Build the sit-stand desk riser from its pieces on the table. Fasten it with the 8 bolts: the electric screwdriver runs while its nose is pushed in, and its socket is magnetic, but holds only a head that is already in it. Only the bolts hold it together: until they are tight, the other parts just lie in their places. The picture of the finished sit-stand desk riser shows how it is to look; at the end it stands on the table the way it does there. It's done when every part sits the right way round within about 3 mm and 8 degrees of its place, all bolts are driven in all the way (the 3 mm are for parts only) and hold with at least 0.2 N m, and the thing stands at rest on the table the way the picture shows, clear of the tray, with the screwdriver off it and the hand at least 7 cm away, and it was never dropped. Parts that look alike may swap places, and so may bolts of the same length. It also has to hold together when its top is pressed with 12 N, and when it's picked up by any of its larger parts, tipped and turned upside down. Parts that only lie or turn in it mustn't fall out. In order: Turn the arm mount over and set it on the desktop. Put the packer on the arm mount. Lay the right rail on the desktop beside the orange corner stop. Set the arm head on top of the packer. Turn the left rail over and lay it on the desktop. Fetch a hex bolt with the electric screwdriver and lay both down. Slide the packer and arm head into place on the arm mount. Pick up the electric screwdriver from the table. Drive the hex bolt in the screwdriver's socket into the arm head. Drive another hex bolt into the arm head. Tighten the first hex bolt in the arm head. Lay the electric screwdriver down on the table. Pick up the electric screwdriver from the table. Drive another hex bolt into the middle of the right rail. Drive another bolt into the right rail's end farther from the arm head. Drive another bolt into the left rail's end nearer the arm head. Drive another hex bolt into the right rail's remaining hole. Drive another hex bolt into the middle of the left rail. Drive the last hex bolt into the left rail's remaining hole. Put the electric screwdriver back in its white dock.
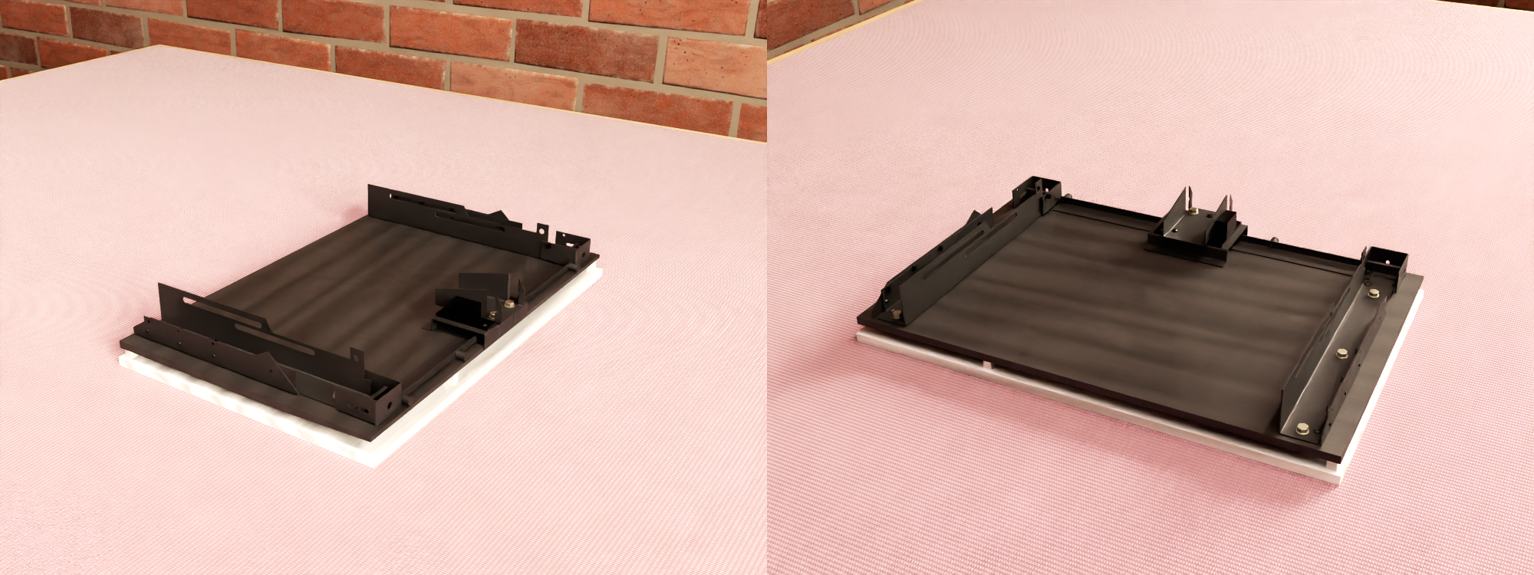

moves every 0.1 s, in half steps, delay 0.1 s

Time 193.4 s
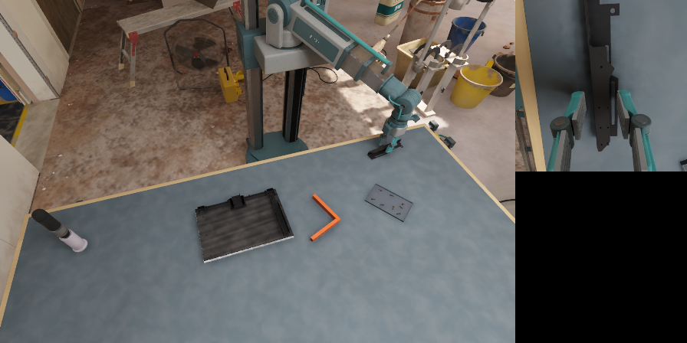C552 R631720454501600500543500410027e613655467

hold
hold
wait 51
R500496500
R500478502
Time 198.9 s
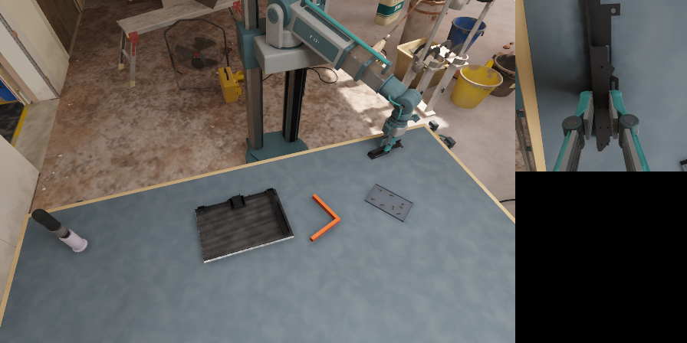C552 R631720454501600500543500410016e613655467

R500460502502496500500
R502446502500484500500
R502446500500470500500
R504462497500454500500
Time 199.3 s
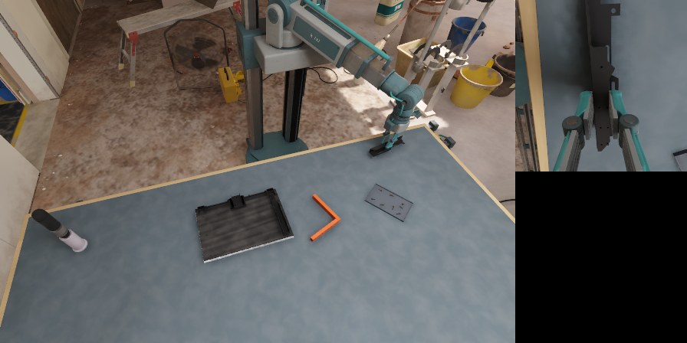C552 R631713454501600500549500413016e613650468

R503480495500440500500
R505494493500432500500
R505500493500428500500
R505502495500426500500
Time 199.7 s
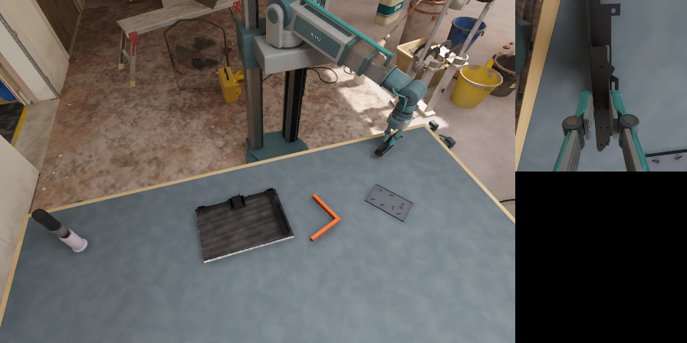C552 R630711453501600501575500434016e614648467

R505502495500426500500
R503502495500426500500
R503502493500426500500
R503502495500426500500
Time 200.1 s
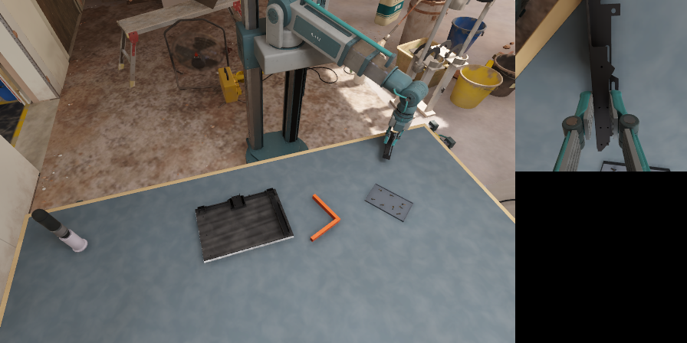C552 R630711453500600501593500464016e614648467

R503504495500426500500
R505504495500426500500
R505504495500426500500
R505502495500426500500
